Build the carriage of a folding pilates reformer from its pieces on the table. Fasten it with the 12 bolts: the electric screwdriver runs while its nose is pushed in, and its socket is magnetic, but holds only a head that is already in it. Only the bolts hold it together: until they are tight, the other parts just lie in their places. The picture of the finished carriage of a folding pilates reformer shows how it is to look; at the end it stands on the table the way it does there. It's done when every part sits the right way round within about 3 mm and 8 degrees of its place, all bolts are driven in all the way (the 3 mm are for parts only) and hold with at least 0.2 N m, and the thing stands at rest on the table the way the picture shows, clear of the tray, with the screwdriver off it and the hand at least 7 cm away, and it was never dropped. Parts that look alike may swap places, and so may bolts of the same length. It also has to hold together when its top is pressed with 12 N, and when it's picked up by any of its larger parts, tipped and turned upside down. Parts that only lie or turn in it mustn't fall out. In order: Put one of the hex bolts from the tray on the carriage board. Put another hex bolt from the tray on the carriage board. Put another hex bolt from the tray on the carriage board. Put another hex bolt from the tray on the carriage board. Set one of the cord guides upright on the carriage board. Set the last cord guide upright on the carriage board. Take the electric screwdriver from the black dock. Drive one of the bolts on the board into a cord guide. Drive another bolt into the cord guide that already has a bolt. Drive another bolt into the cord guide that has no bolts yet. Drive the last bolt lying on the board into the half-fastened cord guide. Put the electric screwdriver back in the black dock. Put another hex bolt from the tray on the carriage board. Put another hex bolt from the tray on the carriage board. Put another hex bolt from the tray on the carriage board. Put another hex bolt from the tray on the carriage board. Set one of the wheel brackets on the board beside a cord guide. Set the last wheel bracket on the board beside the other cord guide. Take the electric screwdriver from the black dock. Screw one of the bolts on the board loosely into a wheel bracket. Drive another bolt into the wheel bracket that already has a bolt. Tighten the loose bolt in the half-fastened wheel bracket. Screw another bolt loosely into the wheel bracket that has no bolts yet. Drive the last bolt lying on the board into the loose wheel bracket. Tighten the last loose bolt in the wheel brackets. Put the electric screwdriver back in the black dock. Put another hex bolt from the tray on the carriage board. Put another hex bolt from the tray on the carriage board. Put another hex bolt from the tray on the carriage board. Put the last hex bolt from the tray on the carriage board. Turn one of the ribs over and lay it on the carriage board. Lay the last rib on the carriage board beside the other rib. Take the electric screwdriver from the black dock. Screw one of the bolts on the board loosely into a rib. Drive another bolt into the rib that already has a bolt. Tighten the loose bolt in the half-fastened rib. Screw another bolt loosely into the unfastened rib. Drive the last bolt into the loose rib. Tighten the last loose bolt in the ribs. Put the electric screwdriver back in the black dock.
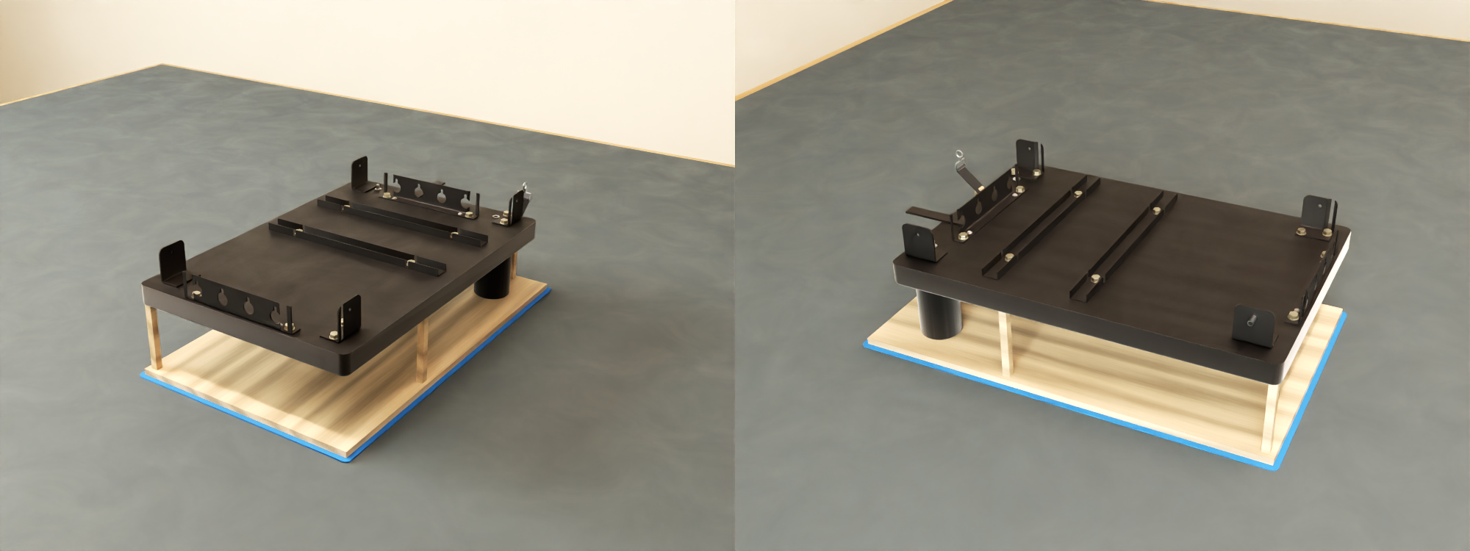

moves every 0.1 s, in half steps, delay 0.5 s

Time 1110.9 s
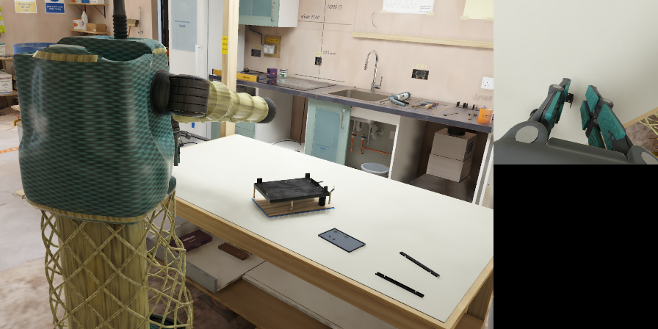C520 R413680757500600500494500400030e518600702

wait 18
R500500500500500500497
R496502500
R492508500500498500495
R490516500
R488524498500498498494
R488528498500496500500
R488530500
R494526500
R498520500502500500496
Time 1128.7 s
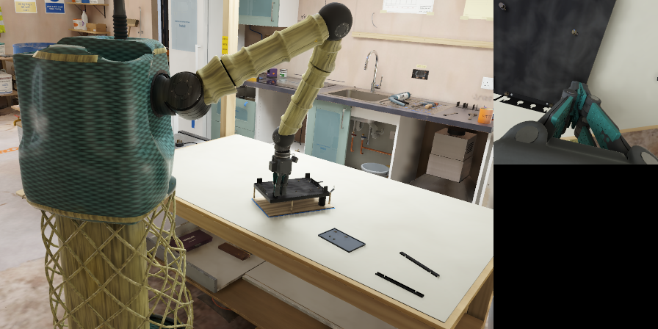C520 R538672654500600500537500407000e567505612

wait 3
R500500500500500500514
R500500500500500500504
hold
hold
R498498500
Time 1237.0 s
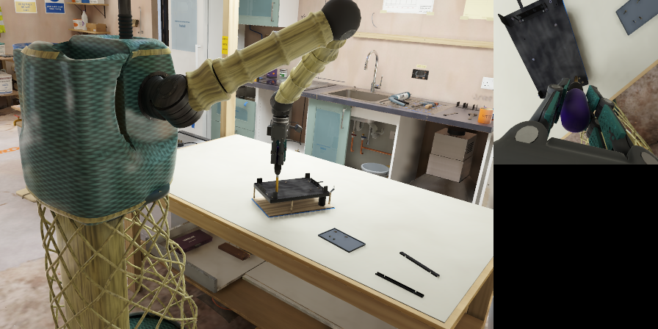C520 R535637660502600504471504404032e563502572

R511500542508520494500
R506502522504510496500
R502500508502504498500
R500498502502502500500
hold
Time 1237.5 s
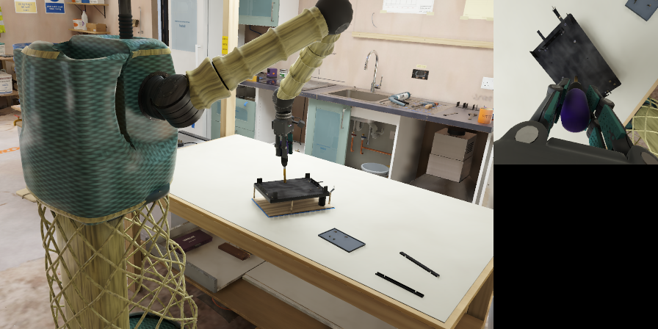C520 R542636681512599512441517421032e560499589

hold
hold
hold
hold
hold
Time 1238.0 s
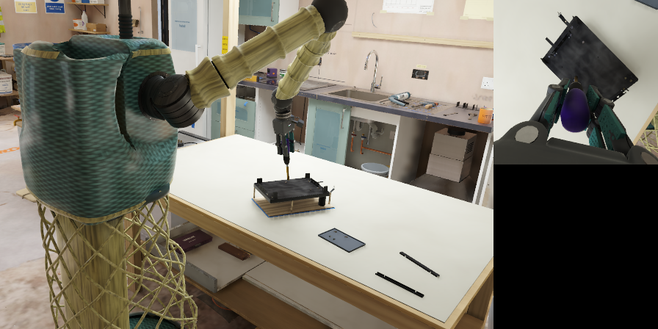C520 R544637686515598514435520427032e559499592

R498498500
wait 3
R498498500
R494500504500500498500
R488504508500500496500
R482508510498500494500
R480512512498500494500
R484512510
R494508506
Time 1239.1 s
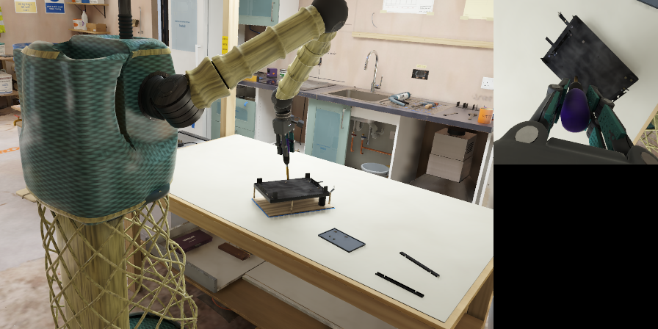C520 R544637686515598514435520427032e559499593

hold
hold
R498498500500500498500
hold
hold
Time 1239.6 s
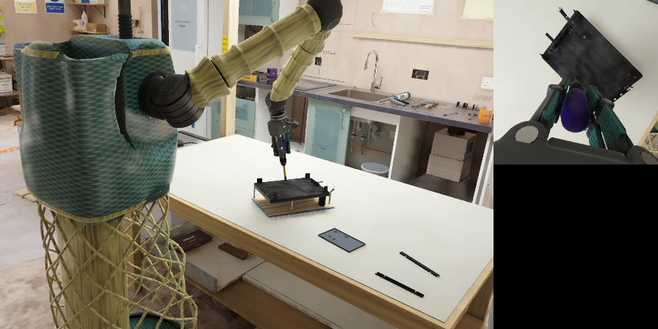C520 R540640689518597513436522426032e557498601

hold
hold
hold
R498496500
hold
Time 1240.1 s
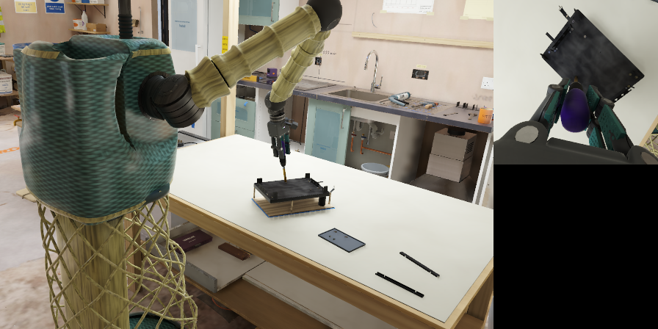C520 R540641689519597513436522426032e556498601

hold
hold
hold
R500500500
hold
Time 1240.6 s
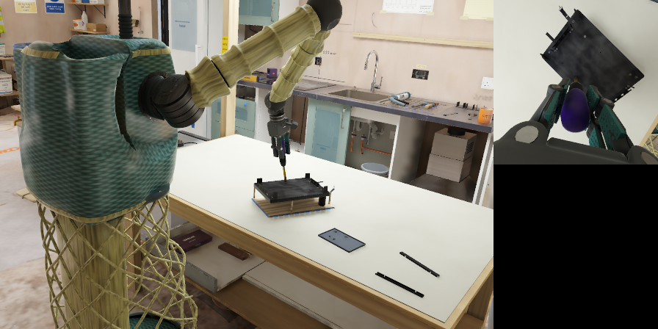C520 R540640689519597513436522426032e556498601

R500502502
hold
R500502500
R500500500
hold
R506500504498500504500
R520498514490500514500
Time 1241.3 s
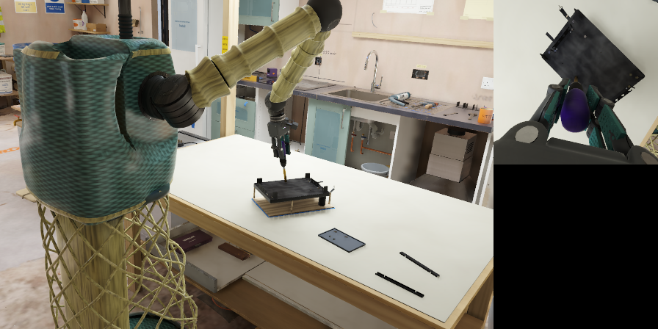C520 R540641689519597513436523426032e556499602

R530496520484500522500
R536500522484502524500
R536504522484500524500
R536506522484500524500
R534508522482502524500
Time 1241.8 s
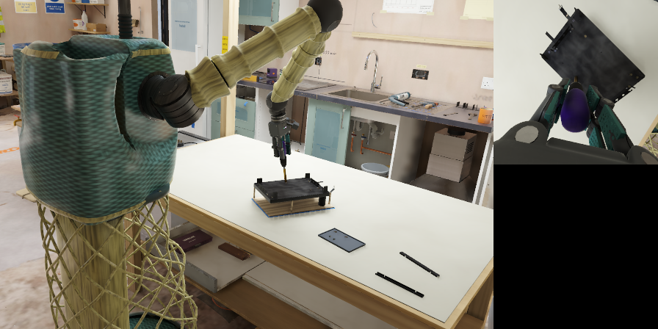C520 R542641690514599510435517426032e558501601

R534508524482510524500
R532512522484518522500
R528514518484524516500
R524514516482526512500
R522514516482526510500
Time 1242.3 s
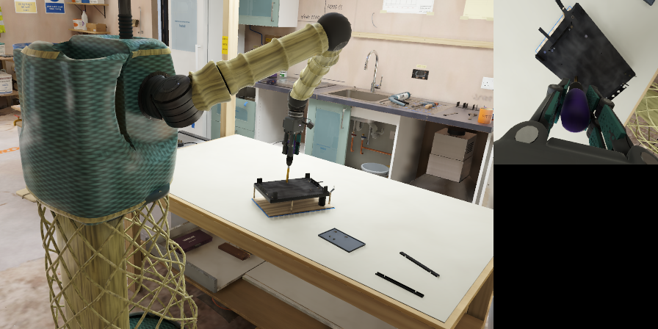C520 R552641696489599493434488426032e566516601

R520516516480526508500
R520516514480526506500
R516512510486518504500
R506508504500494504500
R500504500514474504500
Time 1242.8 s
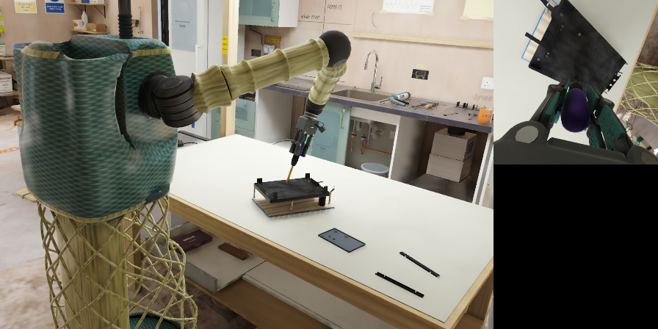C520 R560643701468593481424463446032e568528609

R500500498518468506500
R502502500518468506500
R500502500516468506500
R500502500516466506500
R500502500518466506500
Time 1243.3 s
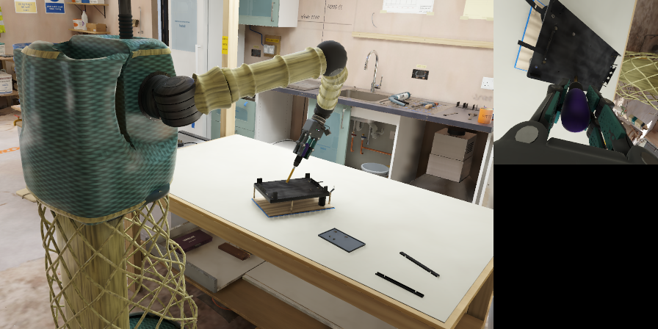C520 R563645703460588475427452451032e568535615

R500502500516468506500
R500500500516466508500
R502500500516466508500
R500500500516466508500
R498500498512478504500
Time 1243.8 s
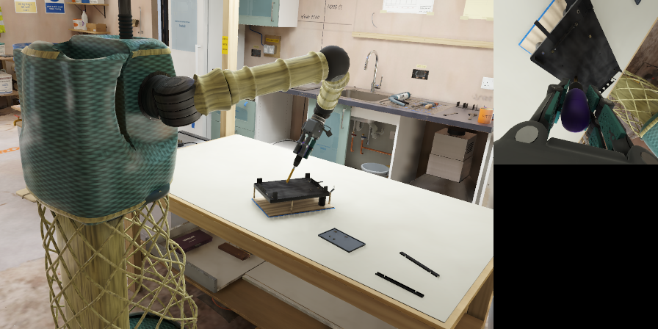C520 R563645703459588475451456425032e570539612

R498500498500502496500
R498500498490522490500
R498500500486530488500
R496500498486532488500
R496498498486532486500
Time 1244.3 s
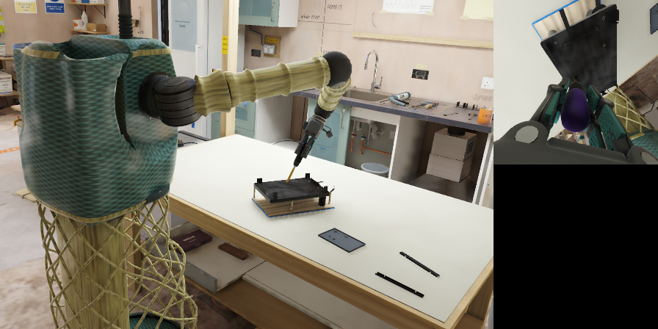C520 R563645703459588476478464409032e571543610

R492496494490532484500
R486492490494530480500
R482490488498526478500
R480490488500524478500
R480492488504516482500
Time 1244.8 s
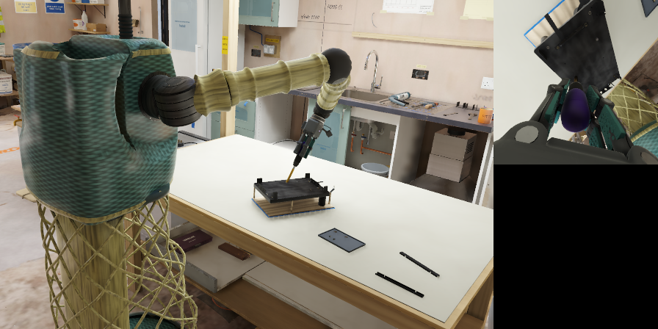C520 R563645703460589476452458423032e570539610

R480492486508498486500
R482494486512486488500
R482494488512480490500
R484494490510482492500
R490498496506490496500
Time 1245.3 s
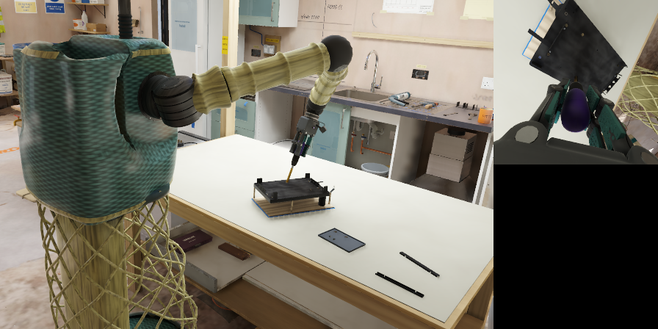C520 R558642700473595484428470438032e569527605

hold
R498500500
hold
Re539588455
hold
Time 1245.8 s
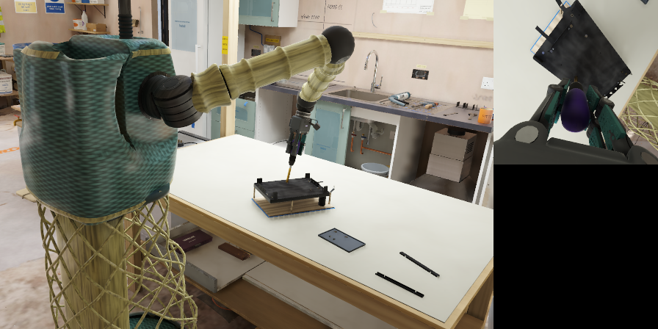C520 R554641697484598491435483426032e569522600

hold
R502502500
R498498504
R498496502
R500494502
